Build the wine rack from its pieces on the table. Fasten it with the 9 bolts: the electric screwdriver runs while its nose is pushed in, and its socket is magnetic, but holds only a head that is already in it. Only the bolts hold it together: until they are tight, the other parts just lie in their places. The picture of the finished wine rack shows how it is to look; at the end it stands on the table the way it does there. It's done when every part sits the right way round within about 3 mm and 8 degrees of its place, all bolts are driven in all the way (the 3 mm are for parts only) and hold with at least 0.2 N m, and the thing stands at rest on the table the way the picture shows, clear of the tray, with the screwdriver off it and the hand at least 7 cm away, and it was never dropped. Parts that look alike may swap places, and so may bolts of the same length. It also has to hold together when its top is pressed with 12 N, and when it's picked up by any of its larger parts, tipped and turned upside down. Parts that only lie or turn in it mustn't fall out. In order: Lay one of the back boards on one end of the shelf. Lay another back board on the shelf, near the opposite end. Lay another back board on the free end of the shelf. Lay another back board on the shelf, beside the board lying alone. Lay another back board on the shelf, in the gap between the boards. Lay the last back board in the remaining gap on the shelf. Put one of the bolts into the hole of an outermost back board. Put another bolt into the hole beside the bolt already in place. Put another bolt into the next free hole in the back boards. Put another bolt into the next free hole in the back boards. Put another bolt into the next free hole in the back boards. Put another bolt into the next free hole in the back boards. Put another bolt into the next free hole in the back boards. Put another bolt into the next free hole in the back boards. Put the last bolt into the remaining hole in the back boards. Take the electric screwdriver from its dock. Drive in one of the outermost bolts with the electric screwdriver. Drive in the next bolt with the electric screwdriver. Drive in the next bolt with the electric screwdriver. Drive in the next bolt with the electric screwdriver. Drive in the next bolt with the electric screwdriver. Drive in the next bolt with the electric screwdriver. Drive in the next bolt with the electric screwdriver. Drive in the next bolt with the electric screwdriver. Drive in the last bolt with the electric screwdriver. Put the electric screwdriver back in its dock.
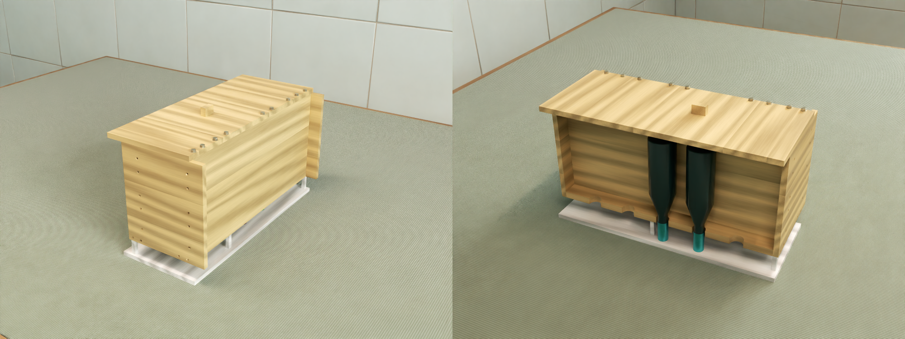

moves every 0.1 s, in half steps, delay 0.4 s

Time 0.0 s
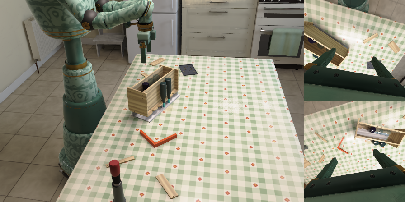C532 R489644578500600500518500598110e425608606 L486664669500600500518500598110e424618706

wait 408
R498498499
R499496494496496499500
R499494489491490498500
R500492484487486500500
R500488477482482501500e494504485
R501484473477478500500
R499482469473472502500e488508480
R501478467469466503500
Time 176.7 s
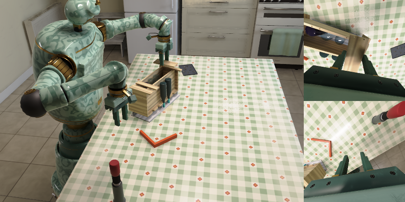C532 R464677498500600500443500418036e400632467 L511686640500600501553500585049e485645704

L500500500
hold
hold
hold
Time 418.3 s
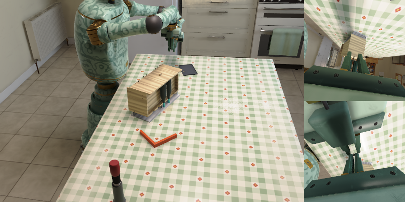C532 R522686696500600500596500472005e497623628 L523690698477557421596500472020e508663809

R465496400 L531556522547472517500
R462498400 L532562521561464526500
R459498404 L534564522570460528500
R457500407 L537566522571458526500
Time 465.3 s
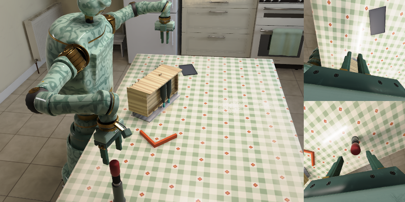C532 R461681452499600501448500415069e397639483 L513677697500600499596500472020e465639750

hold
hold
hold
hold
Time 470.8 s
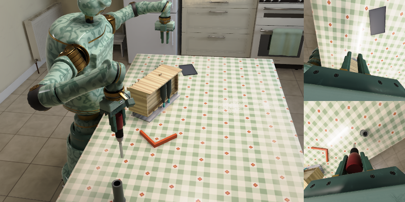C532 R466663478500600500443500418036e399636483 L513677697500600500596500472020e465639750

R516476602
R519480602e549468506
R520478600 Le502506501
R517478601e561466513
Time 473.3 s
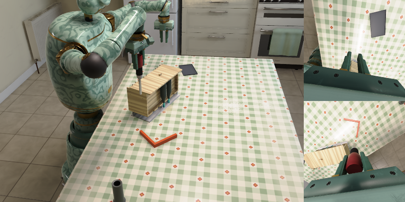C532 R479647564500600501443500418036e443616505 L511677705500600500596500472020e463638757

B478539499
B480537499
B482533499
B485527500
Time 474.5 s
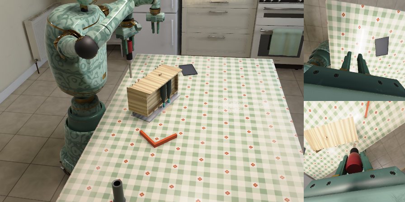C532 R467647600500600500443500418036e431616542 L499677741500600499596500472020e452638794

hold
hold
hold
hold
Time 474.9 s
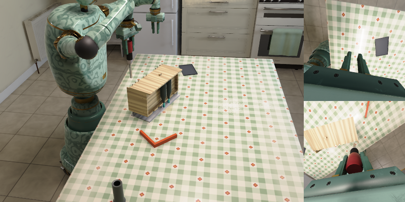C532 R467647600500600500442500418036e431616542 L499677741500600499596500472020e452638794

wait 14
R501510496
R505526491
R505530491
R502524494
R500516497
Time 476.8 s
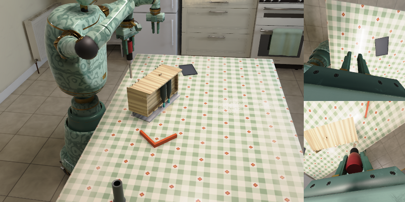C532 R467647600500600500443500418036e431616541 L499677741500600499596500472020e452638794

R498508499
R500506500
R500504500
R497504500
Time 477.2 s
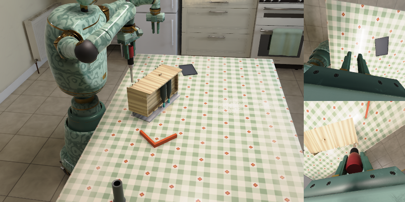C532 R468654598500600500442500418036e430620540 L499677741500600499596500471020e452638794

R497504500
R500506500
R500508500
R500508500
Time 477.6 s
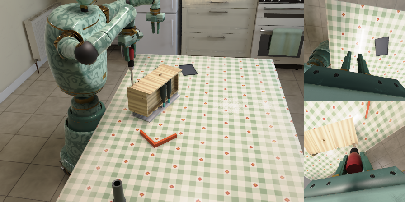C532 R468655598500600500442500418036e430620540 L499677741500600499596500472020e452638794

R500508500
R499508502
hold
R500506500
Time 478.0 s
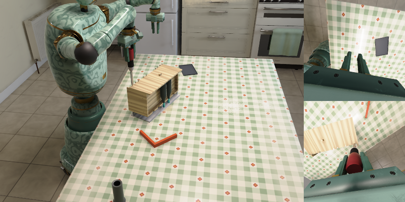C532 R468656598500600500442500418036e430621540 L499677741500600499596500472020e452638794

R498508499
R498504499
hold
R500504500
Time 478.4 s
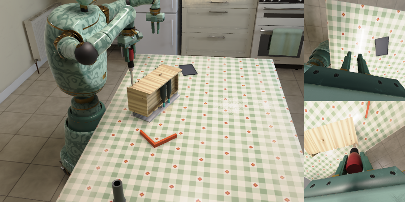C532 R468657598500600500442500418036e430621540 L499677741500600499596500471020e452638794

hold
hold
hold
hold
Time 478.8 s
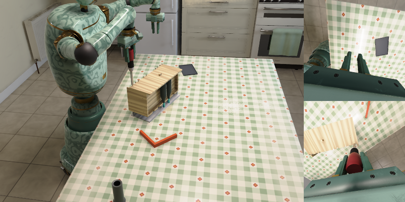C532 R468657598500600500442500418036e430621539 L499677741500600499596500471020e452638794

hold
hold
R500506500
hold
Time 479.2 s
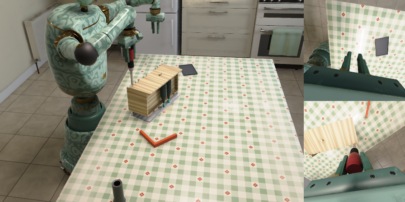C532 R468657598500600500442500418036e430621539 L499677741500600499596500472020e452638794

hold
hold
R499504502
hold
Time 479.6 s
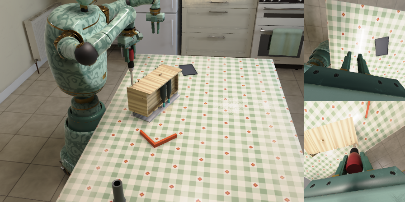C532 R468657598500600500442500418036e430621539 L499677741500600499596500472020e452638794

R497506500
hold
hold
R498504499
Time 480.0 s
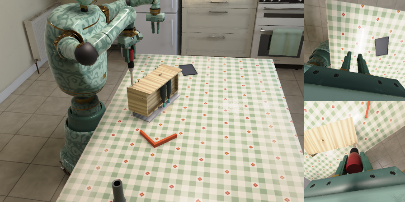C532 R468657598500600500442500418036e430621540 L499677741500600499596500472020e452638794

hold
R501506498
hold
R500504500
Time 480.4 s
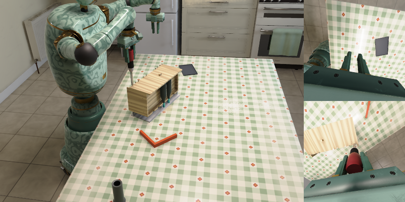C532 R468657598500600500442500418036e430621539 L499677741500600499596500472020e452638794

R499504502
R499506502
hold
hold
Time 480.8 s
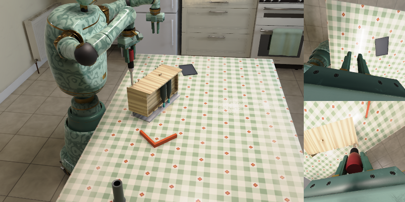C532 R468657598500600500442500418036e430622539 L499677741500600499596500472020e452638794

hold
hold
R498506499
hold
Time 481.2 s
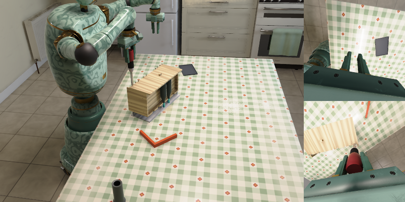C532 R468657598500600500442500418036e430622539 L499676741500600499596500471020e452638794

hold
hold
hold
hold
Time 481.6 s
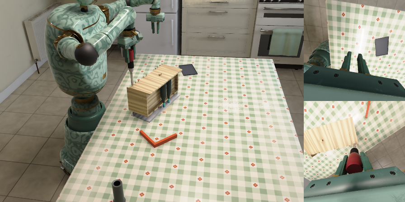C532 R468658598500600500442500418036e430622539 L499677741500600499596500472020e452638794

R500506500
hold
hold
hold
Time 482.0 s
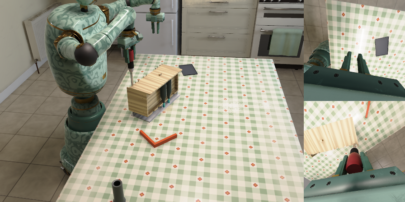C532 R468658598500600500442500418036e430622539 L499677741500600499596500472020e452638794

hold
hold
R498506499
hold
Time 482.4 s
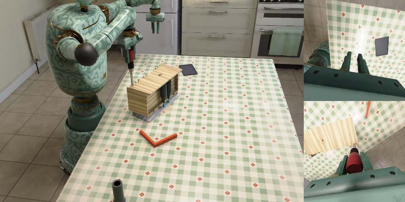C532 R468658598500600500442500418036e430622539 L499677741500600499596500472020e452638794

hold
R500506500
hold
hold
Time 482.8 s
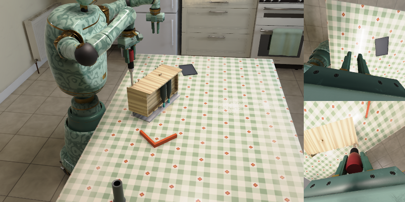C532 R468658598500600500442500418036e430622539 L499677741500600499596500472020e452638794

hold
hold
hold
hold
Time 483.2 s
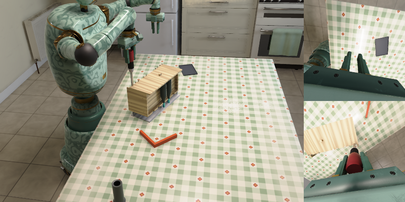C532 R468658598500600500443500418036e430622539 L499676741500600499596500472020e452638794

hold
R500506500
hold
hold
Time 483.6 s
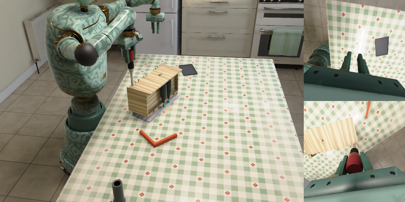C532 R468658598500600500443500418036e430622539 L499676741500600499596500471020e452638794

hold
hold
hold
hold
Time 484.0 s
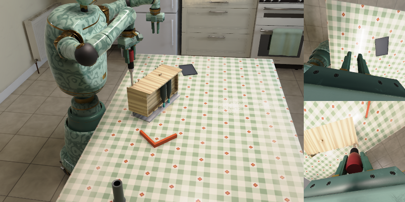C532 R468658598500600500442500418036e430622539 L499676741500600499596500472020e452638794

hold
R498506499
hold
hold
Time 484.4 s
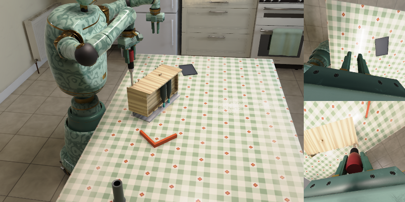C532 R468658598500600500442500418036e430622539 L499676741500600499596500472020e452638794

R500506500
hold
hold
hold
